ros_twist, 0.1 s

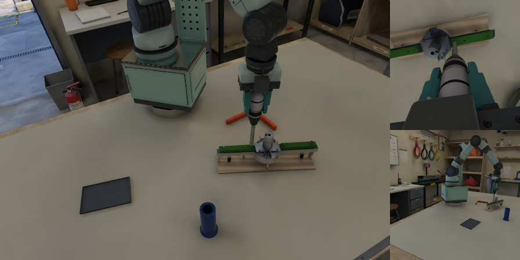R 230 368 226, 0 0 -100, 32 -95 0, 37. Camera 799 422 670, -68 -28 -68, -32 94 -7

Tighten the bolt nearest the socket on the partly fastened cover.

twist: {linear: {x: 0.000, y: 0.000, z: 0.000}, angular: {x: 0.00, y: 0.00, z: 0.00}}
gripper: {position: 0.027}
